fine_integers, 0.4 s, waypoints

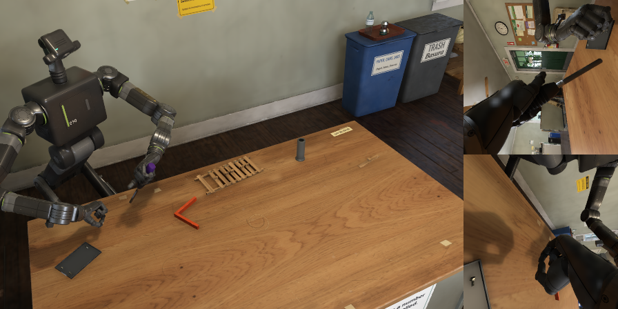R 452 -245 832, 37 34 -86, -59 81 7, 0, tips 17 41 104, 19 53 109, 6 45 63, -10 43 56, -22 42 51. L 623 -126 1000, 71 -44 -55, 28 90 -34, 0, tips 64 -97 79, 21 -29 72, 5 -27 62, -11 -25 57, -29 -45 74. Base. Camera 1587 -850 2001, -49 63 -59, 81 59 -5
45198,-24528,83201,-7960,25191,3059,0,1691,4081,10350,1905,5307,10862,634,4482,6284,-1012,4257,5589,-2171,4165,5086,62267,-12552,99997,1415,22043,-5549,0,6426,-9652,7875,2088,-2914,7231,512,-2680,6231,-1131,-2516,5740,-2886,-4522,7420,0,0,0

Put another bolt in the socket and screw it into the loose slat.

45853,-33212,80025,-8458,28075,1397,0,1885,5195,9843,2278,3638,9465,634,4485,6277,-1029,4280,5560,-2090,4086,5166,62272,-12463,100148,1391,22072,-5528,0,6420,-9604,7981,2157,-2885,6853,540,-2798,6105,-1137,-2607,5450,-2887,-4511,7395,-5,13,0
